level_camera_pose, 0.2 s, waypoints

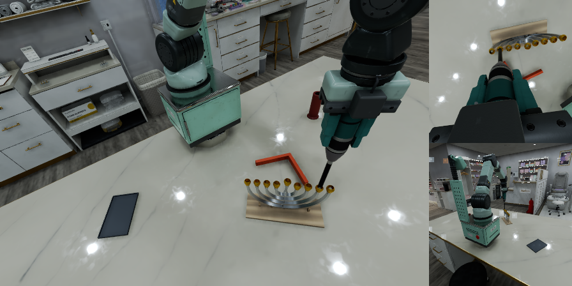R 195 274 268, 0 100 0, -98 0 20, 37. Camera 1330, -10 68 72, 99 15 0
R549568317500600500402500520037

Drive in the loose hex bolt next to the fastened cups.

R549569317500600500402500520021
